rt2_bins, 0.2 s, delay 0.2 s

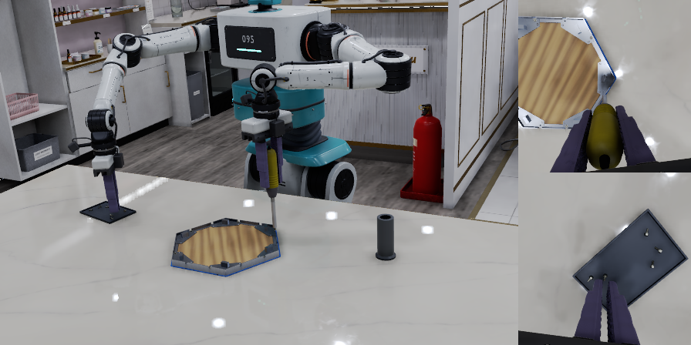R 562 -181 31, -1 1 -100, -73 -68 0, 8. L 393 296 161, 0 0 -100, -100 5 0, 34. Base. Camera 1464 1359 721, -66 -68 -34, -70 71 -7

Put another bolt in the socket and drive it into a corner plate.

0 128 128 128 128 128 128 237 128 128 128 128 128 128 207 128 128 128
